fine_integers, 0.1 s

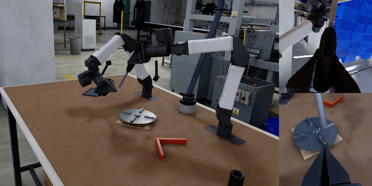R 385 -154 129, -9 90 -43, 97 19 18, 1. L 350 -73 288, 48 -86 -19, 87 48 1, 29. Camera 1032 922 531, -57 -76 -31, -81 58 6
38461,-15428,12929,-12908,-17614,-10230,143,35042,-7338,28813,9359,15704,-7536,2862

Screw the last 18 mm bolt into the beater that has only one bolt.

38484,-15443,12920,-12914,-17608,-10225,0,34913,-7693,28046,9357,15194,-7764,1802
